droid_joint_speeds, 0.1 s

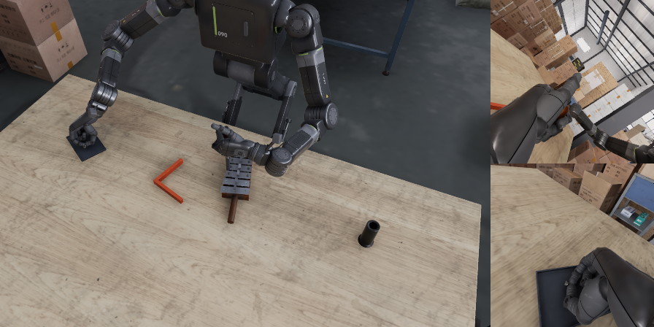R joints 28 53 -40 96 16 -72 106, 521 -408 7, 31 15 -94, 45 -89 0, 0, tips 18 37 106, 19 51 108, 6 44 71, -10 40 63, -21 39 57. L joints 21 27 -14 90 130 -72 11, 409 99 235, -56 -81 20, -83 55 -10, 0, tips 69 -94 79, 22 -33 70, 5 -29 61, -12 -28 58, -29 -50 72. Torso joints 283. Base. Camera 1167 517 1083, -58 -25 -77, -40 91 1

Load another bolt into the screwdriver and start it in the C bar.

[0.01, 0.01, 0.01, 0.03, 0.01, -0.03, -0.01, 1.00, 0.000, 0.000, 0.000, 0.000, 0.000, 0.000, 0.000, 0.000, 0.000, 0.000, 0.000, 0.000, -0.002, 0.006, -0.011, 0.00, 0.00, 0.00, 0.00, 0.00, 0.00, 0.00, 1.00, 0.000, 0.000, 0.000, 0.000, 0.000, 0.000, 0.000, 0.000, 0.000, 0.000, 0.000, 0.000, 0.000, 0.000, 0.000, 0.000, 0.000, 0.000, 0.00]
